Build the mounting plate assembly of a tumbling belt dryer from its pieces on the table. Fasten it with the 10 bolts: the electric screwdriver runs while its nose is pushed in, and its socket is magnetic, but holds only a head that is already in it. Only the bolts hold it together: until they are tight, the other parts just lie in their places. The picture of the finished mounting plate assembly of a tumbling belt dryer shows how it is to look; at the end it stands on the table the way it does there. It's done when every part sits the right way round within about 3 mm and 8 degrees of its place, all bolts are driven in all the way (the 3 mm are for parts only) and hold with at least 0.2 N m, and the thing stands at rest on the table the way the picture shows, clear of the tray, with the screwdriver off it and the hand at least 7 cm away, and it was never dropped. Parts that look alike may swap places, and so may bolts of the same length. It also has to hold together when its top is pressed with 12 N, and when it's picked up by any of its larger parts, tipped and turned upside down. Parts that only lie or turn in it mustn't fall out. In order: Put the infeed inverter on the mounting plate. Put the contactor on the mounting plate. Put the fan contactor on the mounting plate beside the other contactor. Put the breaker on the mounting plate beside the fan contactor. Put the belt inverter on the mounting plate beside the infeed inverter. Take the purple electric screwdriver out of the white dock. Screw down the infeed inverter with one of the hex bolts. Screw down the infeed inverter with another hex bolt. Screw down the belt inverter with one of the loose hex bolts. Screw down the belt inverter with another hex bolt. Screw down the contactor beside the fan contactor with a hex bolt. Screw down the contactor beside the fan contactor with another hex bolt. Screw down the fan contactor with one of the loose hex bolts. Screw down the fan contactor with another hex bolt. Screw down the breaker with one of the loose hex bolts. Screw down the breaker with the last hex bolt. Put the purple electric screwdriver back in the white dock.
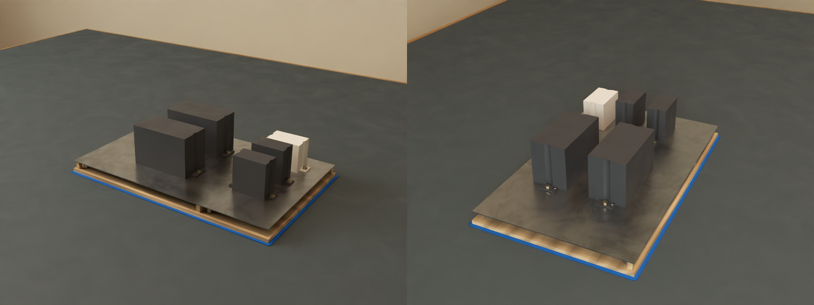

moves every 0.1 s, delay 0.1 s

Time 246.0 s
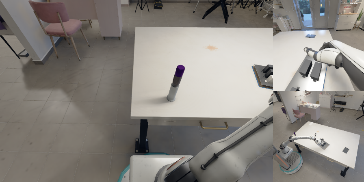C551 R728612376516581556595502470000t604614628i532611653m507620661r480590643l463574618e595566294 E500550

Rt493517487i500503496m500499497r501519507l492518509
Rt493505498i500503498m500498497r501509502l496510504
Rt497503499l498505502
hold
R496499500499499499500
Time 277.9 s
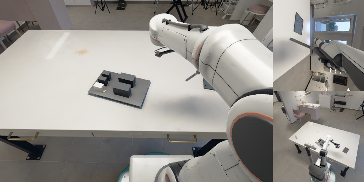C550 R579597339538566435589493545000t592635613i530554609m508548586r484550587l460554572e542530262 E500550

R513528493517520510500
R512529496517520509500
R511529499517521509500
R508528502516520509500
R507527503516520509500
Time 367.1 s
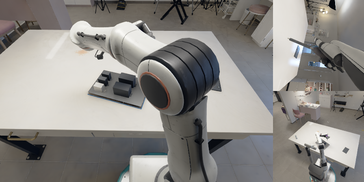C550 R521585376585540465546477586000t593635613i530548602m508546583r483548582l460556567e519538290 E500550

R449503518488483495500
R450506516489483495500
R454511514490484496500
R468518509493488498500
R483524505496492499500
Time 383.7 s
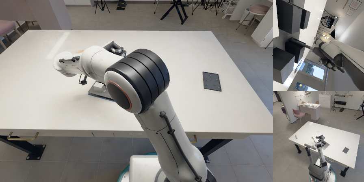C550 R496608386596525489512498599000t593635613i531547600m508546582r484548581l459558565e503547296 E500550

R500490500
R501488499i500501494
hold
hold
hold
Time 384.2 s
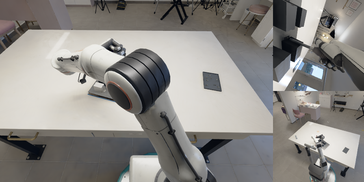C550 R496605386596524489512498599000t593635613i530547600m508546582r484548581l459558565e503546296 E500550

hold
hold
hold
hold
hold
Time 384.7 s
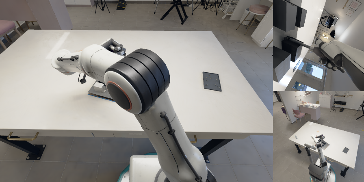C550 R496605386597524489512498599000t593635613i530547600m508546582r484548581l459558565e503546296 E500550

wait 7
R500497499
R500495499
R500491500
R499485500
R498478500
R497472500
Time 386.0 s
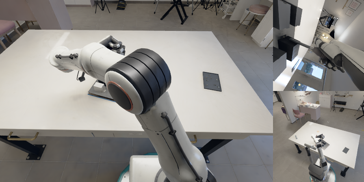C550 R495600386597524489512498599000t593635613i530547600m508546582r484548581l459558565e504546296 E500550

R503469501501501501500
R519471502501504501500
R536477502500507501500
R547490501500508501500
R552500501500508500500
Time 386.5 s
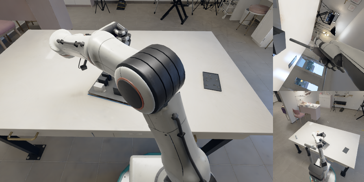C550 R505587387595525483519498598000t593635613i530547600m508546582r484548581l459558565e509543294 E500550

R554504502500509500500
R554504502501509501500
R553505502501508501500
R554505501501508501500
R553505501501508501500
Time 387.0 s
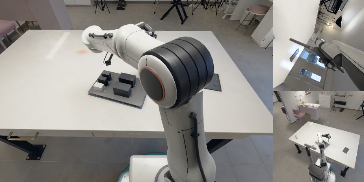C550 R536590387591525465536497593000t593635613i530547600m508546582r484548581l459558565e521539295 E500550

R552505502501508501500
R553505502501508501500
R552505502500508501500
R552504502501508501500
R552504502501507501500
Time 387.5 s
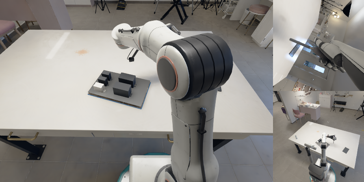C550 R561593388584525452550498587000t593635613i530547600m508546582r484548581l459558565e527539297 E500550

R552505501501507501500
R551505501501508501500
R552505503501508501500
R552505503501507501500r500502497
R552504502502507500500
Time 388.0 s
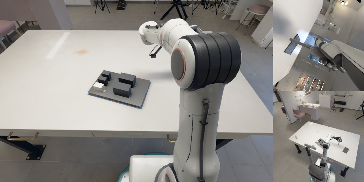C550 R589596389575526439564498577000t593635613i530547600m508546582r484548581l459558565e534541304 E500550

R551504502502507500500
R552505502501507500500
R551505502501507501500
R550505502501507501500
R546505503501506500500
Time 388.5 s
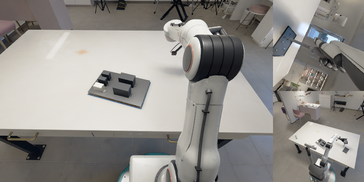C551 R616599389564527428575498566000t593635613i530547600m508546582r484548581l459558565e544546312 E500550

R537509503501505500500
R525513502501503500500
R512515501
R503514500
R499510500
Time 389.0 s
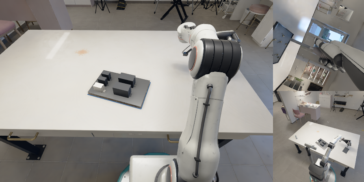C551 R630606390558527423580498560000t593635613i530547600m508546582r484548581l459558565e551553320 E500550

R499505500
hold
hold
R499499499502500501500
hold
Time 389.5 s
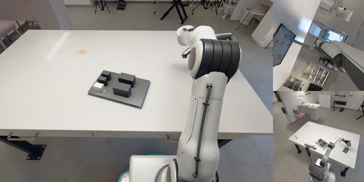C551 R630608390559526424579498561000t593635613i530547600m508546582r484548581l459558565e551553321 E500550

hold
R500498499501500500500
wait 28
R500499500
R499501500
R499503499
R500504499
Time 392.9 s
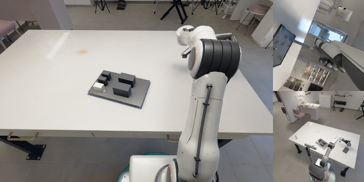C551 R630609390559527424580497561000t593635613i530547600m508546582r484548581l459558565e551553321 E500550

R500502499
R500501499
hold
R500500500
R500500500
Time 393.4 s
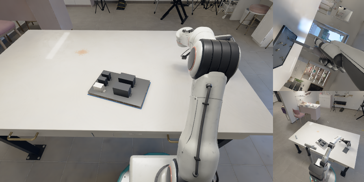C551 R630610390559527424580497561000t593635613i530547600m508546582r484548581l459558565e551554321 E500550

R500500499
R500500499
hold
R499500499
R499500499
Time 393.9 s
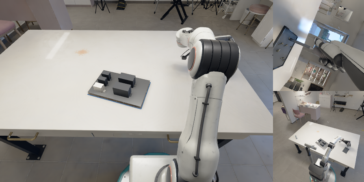C551 R630611390559527424580497561000t593635613i530547600m508546582r484548581l459558565e551554321 E500550

Ri500500495
R500500499
hold
R500498499
hold
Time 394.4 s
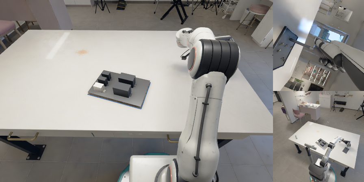C551 R630612390559527424580497561000t593635613i530547600m508546582r484548580l459558565e551554322 E500550

hold
hold
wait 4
R500499499
R500500500
R499500501501499500500
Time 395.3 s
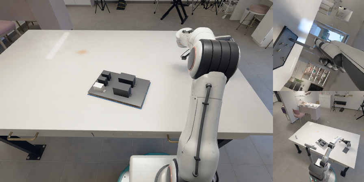C551 R630611390559527424580497561000t593635613i530547600m508546582r484548580l459558565e551554321 E500550

R498500502501498500500
R498500505500495500500
R497499508500492500500
R496499510500491501500
R496499511500490501500
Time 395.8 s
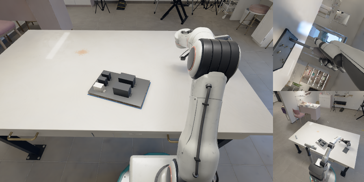C550 R629612394565527429574497567000t593635613i530547600m508546582r484548580l459558565e550552320 E500550

R497499511501491500500
R497499509501493500500
R498499507501495500500
R499499506
R499499504501498500500r500502497l500501499
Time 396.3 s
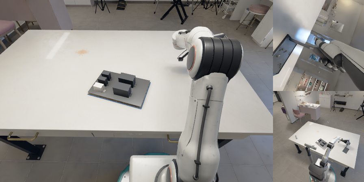C551 R628612399573527438565497576000t593635613i530547600m508546582r484548580l459558565e549550318 E500550

R499499504i501501494
hold
hold
R500498499r500502497
R499498498
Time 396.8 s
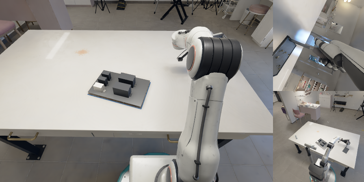C550 R628611401575527439563498577000t593635613i531546599m508546582r484548580l459558565e548550318 E500550

hold
R500499499
hold
hold
hold
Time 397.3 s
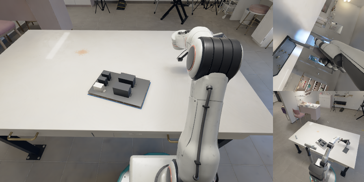C551 R628611400575527439563498577000t593635613i531546599m508546582r484548580l459558565e548550318 E500550

hold
hold
hold
R499498499
hold
R499496499
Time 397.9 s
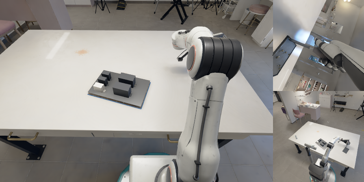C551 R628611400575527439563498577000t593635613i531546599m508546582r484548580l459558565e548550318 E500550

R499495499
R500493499
R501491498501500502500
R504488496502500504500
R510487493505501508500
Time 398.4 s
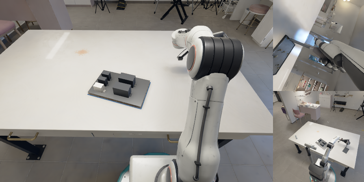C551 R628609400574528439564498577000t593635613i531546599m508546582r484548580l459558565e548549316 E500550

R519494487509501515500
R525502482513501520500
R527510480515502523500
R526516481516502524500
R523520484515501524500
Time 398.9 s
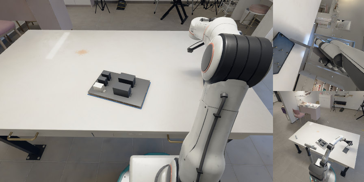C551 R637611393562555444566503575000t593635613i531546599m508546582r484548580l459558565e553543306 E500550

R521523485515501523500
R518527486515501522500
R515528488515501521500
R511529490515501520500
R509532491514501520500
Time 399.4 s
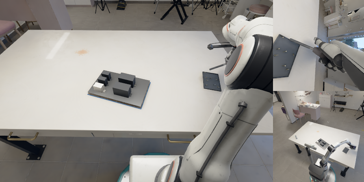C550 R647628387528588461565513575000t593635613i531546599m508546582r484548580l459558565e562540296 E500550

R507532492513501518500
R505530494511502516500
R503525496509501512500
R501518498507501508500
R499511499504501505500
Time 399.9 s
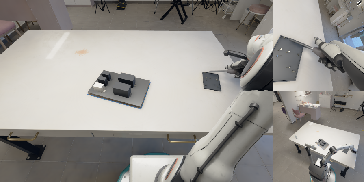C550 R648645385501597478562517577000t593635613i531546599m508546582r484548580l459558565e569542295 E500550

R498505500
R498501500
hold
hold
hold
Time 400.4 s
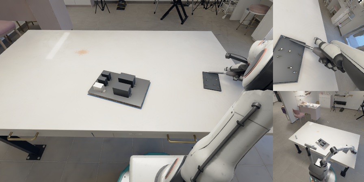C550 R648648385498598480562517577000t593635613i531546599m508546582r484548580l459558565e570542296 E500550

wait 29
R499498500
R497500501
R496502502501499500500
R496503502
R497503502
R497502503
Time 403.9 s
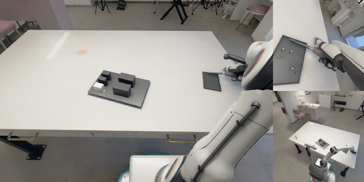C550 R646650386498598480561517577000t593635613i531546599m508546582r484548580l459558565e570542296 E500550

R497502503
R497502502
R497502501
R497501500i500500495
hold
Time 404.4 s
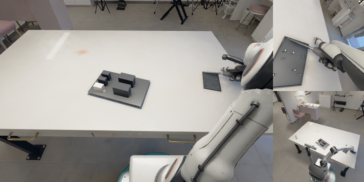C550 R645651388497598481561517578000t593635613i531546599m508546582r484548580l459558565e570543297 E500550

R499500499499501499500
hold
hold
R499499500
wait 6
R499500500
R498500500
R497500500
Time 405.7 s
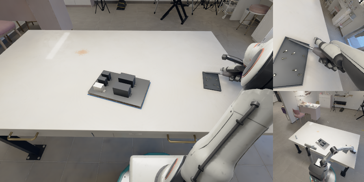C550 R644651388496598482561517578000t593635613i530546599m508546582r484548580l459558565e570543297 E500550

R497499499i500501495
R498500495
R499500494
R498500496
R498500499
